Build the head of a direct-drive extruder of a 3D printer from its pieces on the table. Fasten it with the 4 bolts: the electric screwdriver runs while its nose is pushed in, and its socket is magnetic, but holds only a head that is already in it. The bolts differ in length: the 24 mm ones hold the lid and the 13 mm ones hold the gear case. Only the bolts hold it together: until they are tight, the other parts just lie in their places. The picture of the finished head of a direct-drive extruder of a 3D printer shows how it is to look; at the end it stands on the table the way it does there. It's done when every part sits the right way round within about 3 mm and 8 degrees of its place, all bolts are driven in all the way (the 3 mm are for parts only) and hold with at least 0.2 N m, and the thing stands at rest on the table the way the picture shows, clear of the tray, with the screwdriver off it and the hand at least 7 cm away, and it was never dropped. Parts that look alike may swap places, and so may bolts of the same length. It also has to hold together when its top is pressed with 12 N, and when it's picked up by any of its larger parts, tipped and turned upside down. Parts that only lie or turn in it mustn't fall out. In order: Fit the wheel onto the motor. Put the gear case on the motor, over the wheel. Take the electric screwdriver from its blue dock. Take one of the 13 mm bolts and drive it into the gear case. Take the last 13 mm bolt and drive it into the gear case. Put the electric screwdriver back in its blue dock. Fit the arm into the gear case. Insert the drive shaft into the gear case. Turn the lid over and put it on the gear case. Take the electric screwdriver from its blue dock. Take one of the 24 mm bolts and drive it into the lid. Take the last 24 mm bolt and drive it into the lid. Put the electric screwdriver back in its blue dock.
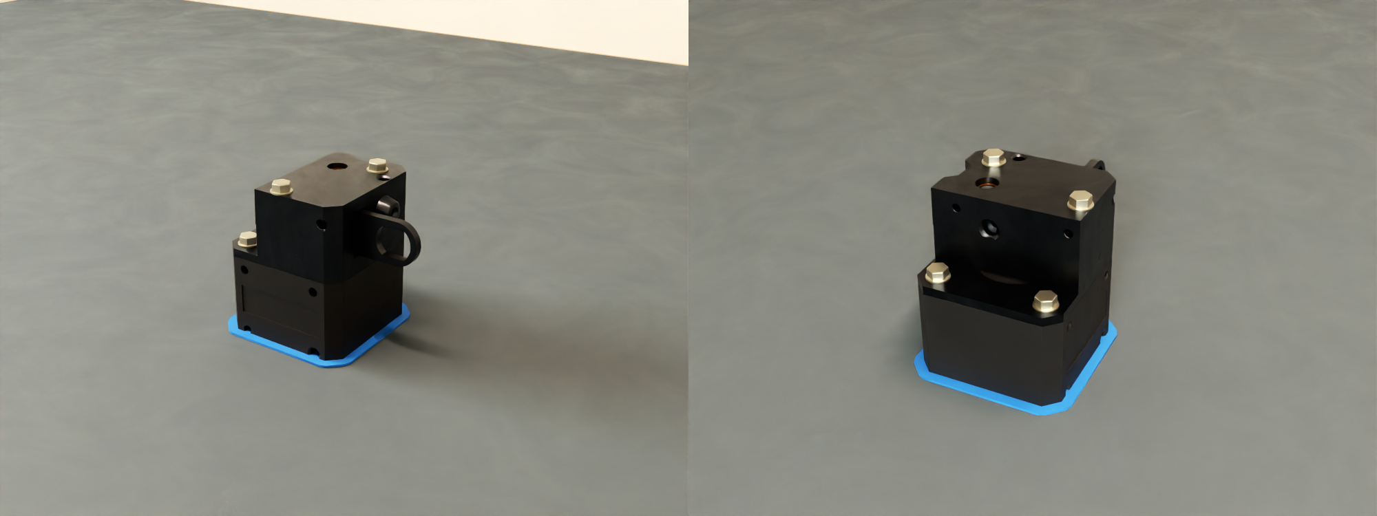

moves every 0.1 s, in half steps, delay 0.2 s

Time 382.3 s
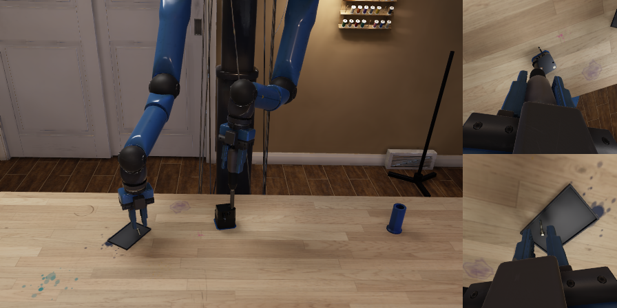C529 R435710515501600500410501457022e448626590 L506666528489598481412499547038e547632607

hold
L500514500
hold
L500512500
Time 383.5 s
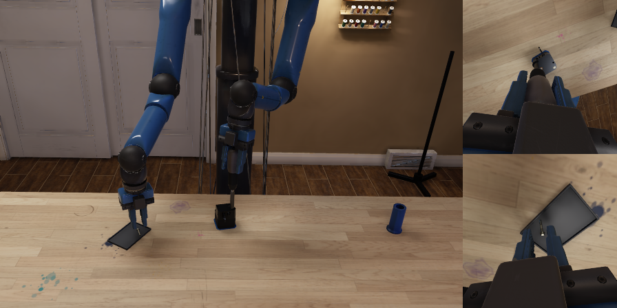C529 R435710515501600500410501457022e448626590 L506667528489598481412499547038e548632607

hold
hold
hold
L500512500
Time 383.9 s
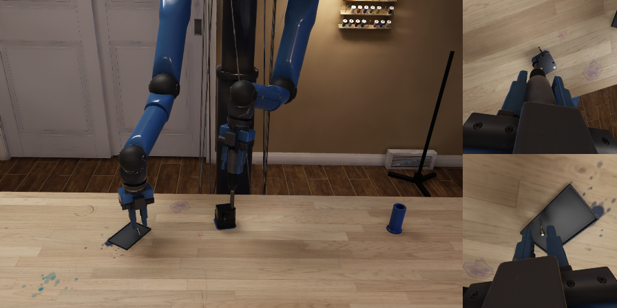C529 R435710515501600500410501457022e448626590 L506667528489598481412499547038e548632607

hold
hold
hold
hold
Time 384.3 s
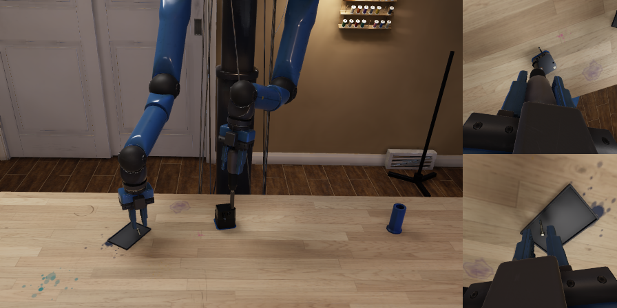C529 R435710515501600500410501457022e448626590 L506667528489598481412499547038e548632607

hold
L500512502
hold
hold
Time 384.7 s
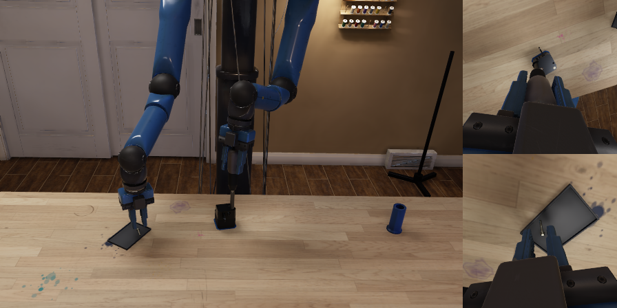C529 R435710515501600500410501457022e448626590 L506667528489597481412499547038e548632607

L500510500
hold
L500512500
hold
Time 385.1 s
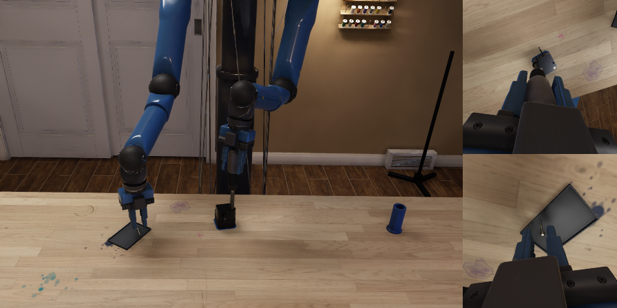C529 R435710515501600500410501457022e448626590 L506667528489597480412499547038e548632607

hold
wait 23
R502502498498500498490
R501504496491500495500
R499510496482500491500
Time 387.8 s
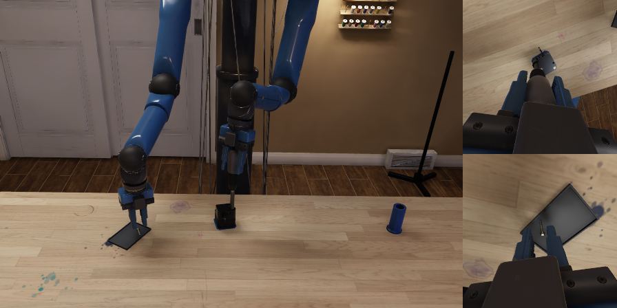C529 R435710515501600500410501457022e448626590 L506667528489597481412499547038e548632607

R499514496469500487500
R501516496463500484500
R499514496467500483500
R499514496473500486500
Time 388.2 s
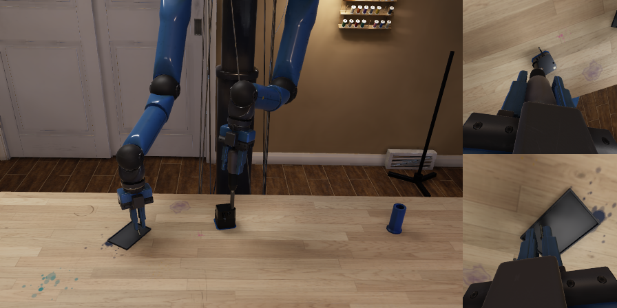C529 R436712515508599486410501457012e448630597 L506667528489597481412499547038e548632607

R499516496483500493500
R498516498
R500514498
R502512498
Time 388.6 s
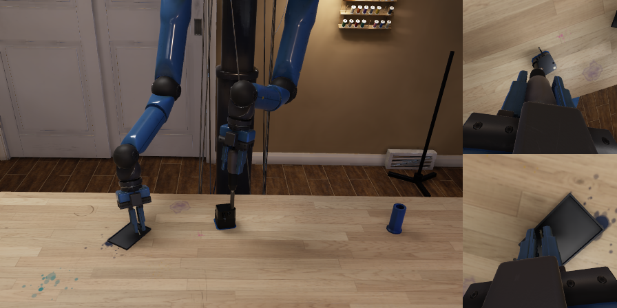C529 R436715514517593466410501457012e447633606 L506667528489597480412499547038e548632607

hold
R500502500500500500488
hold
hold
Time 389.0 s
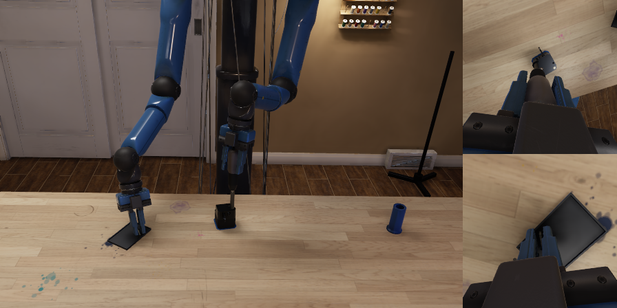C529 R436717514517592466410501457012e447633605 L506667528489597480412499547038e548632607

hold
hold
hold
hold
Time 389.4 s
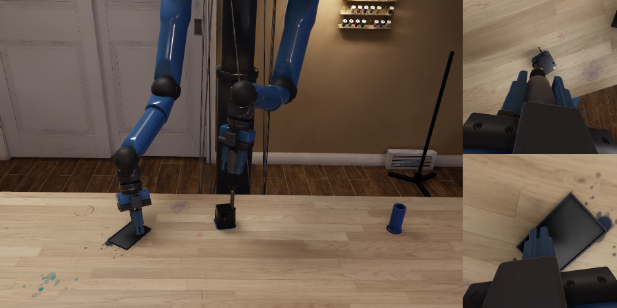C529 R435717514517592466410501457003e447633605 L506667528489597480412499547038e548632607

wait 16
R496496501
R492492503
R491494506
R492502510
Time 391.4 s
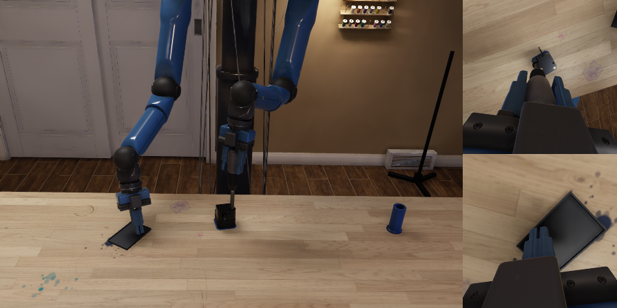C529 R435716515517592466410501457003e447633605 L506667528489597480412499547038e548632607

R493508505
R496510501
R500506498
R502502498500500500515
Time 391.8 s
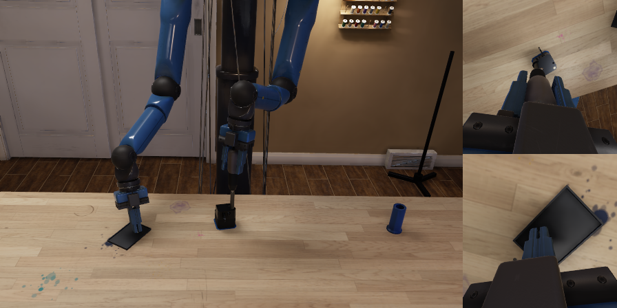C529 R433717516517592466410501457003e447634607 L506667528489597480412499547038e548632607

R502502500500500500506
hold
hold
hold
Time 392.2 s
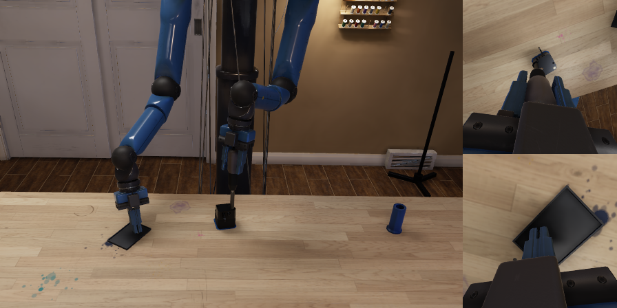C529 R434717516517592466410501457003e447634607 L506667528489597480412499547038e548632607

hold
R500502498504500501500
R500502498516500507500
R498504498526500512500
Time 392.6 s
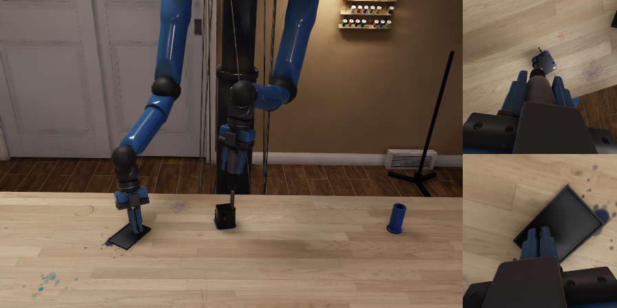C529 R434717516517593466410501457007e447634607 L506667528489597480412499547038e548632607

R498504498531500513500
R500504500531500513500
R500504500531500515500
R498502500527500514500
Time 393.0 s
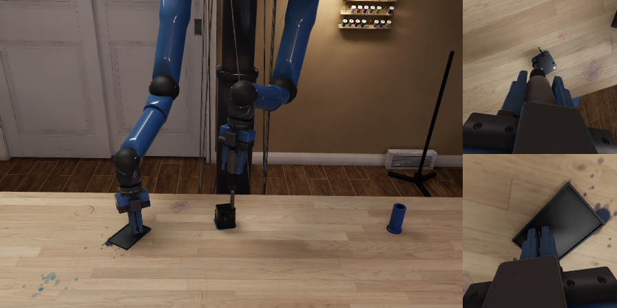C529 R433718516509598485410501457007e447630598 L506667528489597480412499547038e548632607

R500504500
R502504500504500501500
R502504500 L500510502
hold
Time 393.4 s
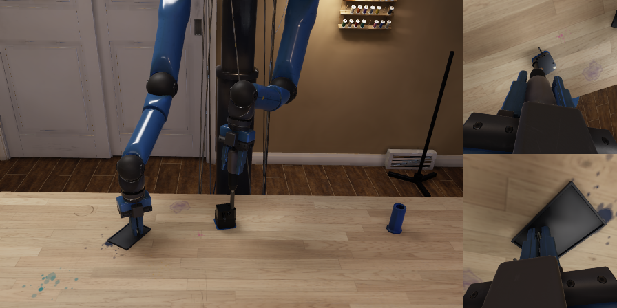C529 R433718517501600499410501457007e447624587 L506667528489597481412499547038e548632607

hold
R500504500500500500493 L500512500
hold
hold
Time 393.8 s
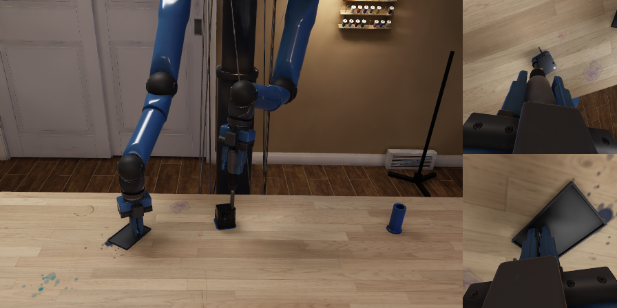C529 R433718517501600500410501457007e447624586 L506667528489597480412499547038e548632607

hold
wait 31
R502502498
R502492498 L500508500
R502476498 L500504502
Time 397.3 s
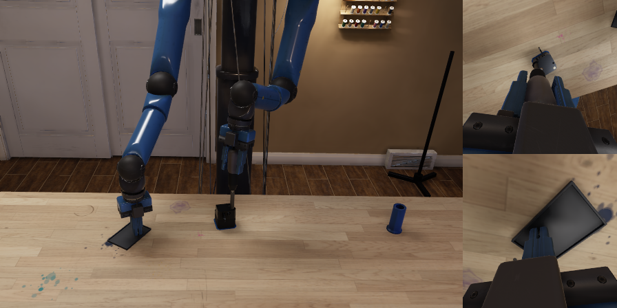C529 R433718517500600500410500457003e447624586 L506667528489597480412499547038e548632607

R508460499493508495500 L500498502
R521452504484520491500 L500492502
R536450510477530484500 L500484502
R551450512472540477500 L500476502
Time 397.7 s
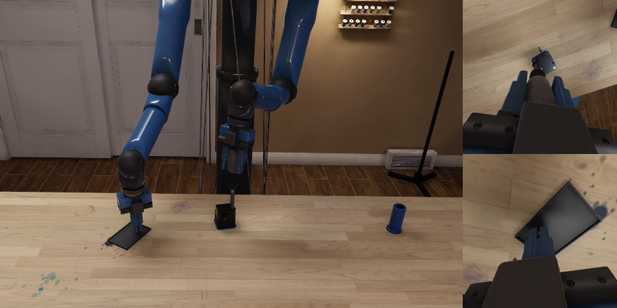C529 R434713516502600498409501460003e448627591 L506667528489597481412499547038e548632607

R559450514473546470500 L507468507501500504500
R564450517480546465500 L517472513499502508500
R570456518487544460500 L524478520496504513500
R574464520494544454500 L529484525495506515500
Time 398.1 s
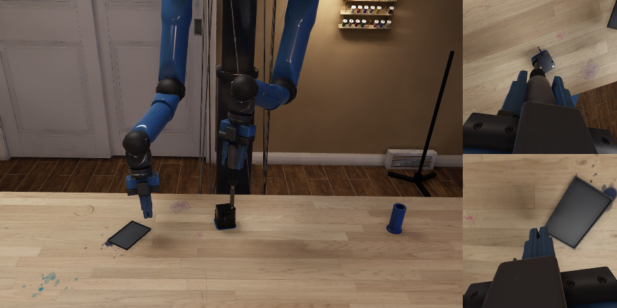C529 R444702519514596477402511486003e452635610 L506662529487597481412498547038e548632607

R579474523502542453500 L533486527495508517500
R581482524508538452500 L533484527495506517500
R581486524514536451500 L533484527495504517500
R579486525518534450500 L535484526495504515500
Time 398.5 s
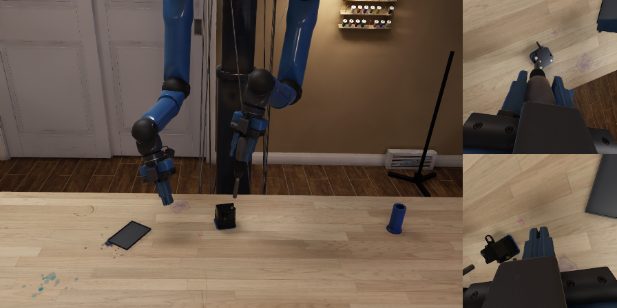C529 R460694524534587465411542517003e454638623 L512659534475594478415490551038e554635614

R578484527522532452500 L535484526495504515500
R578482529526530453500 L533484527495504515500
R578482527529526454500 L533486527495504515500
R575488526533524454500 L533486527494502513500
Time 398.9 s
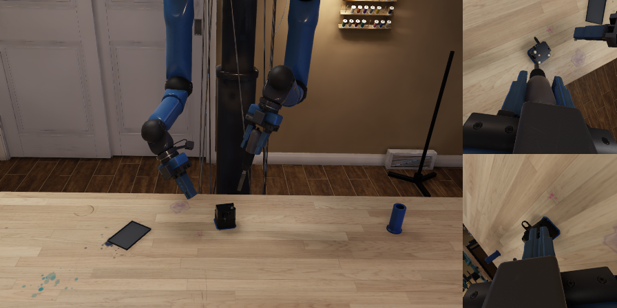C529 R478691529555576465439565546003e456639629 L520655540463590475418482554038e560638623

R571498524537522457500 L533486525494500513500
R567506525542520460500 L530486523494500513500
R561512526544520462500 L526490520496500511500
R559516524546518464500 L521496517497500509500
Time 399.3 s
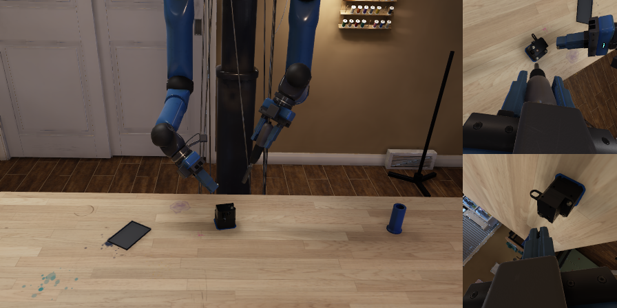C529 R495689535572563471473564572003e456639631 L527652546453584472422475557038e564639632

R555516523546514470500 L510504510
R550514522544512474500 L500512502498500502500
R537512516535510480500 L496514499
R524508508524506486500 L494510499
